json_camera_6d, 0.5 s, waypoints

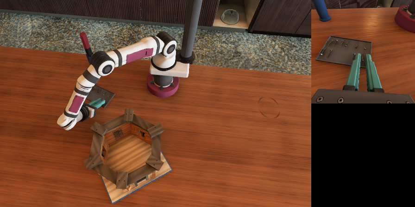R -271 -11 1070, 33 -33 89, 92 34 -21, 12. Camera 936, 0 -53 -85
{"arm": {"position": [-0.271, -0.011, 1.070], "rotation": [0.233, -0.880, -0.415, 0.916, 0.341, -0.210], "gripper": 0.012}}

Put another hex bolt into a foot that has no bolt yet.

{"arm": {"position": [-0.269, -0.007, 1.086], "rotation": [0.235, -0.879, -0.415, 0.914, 0.345, -0.213], "gripper": 0.012}}
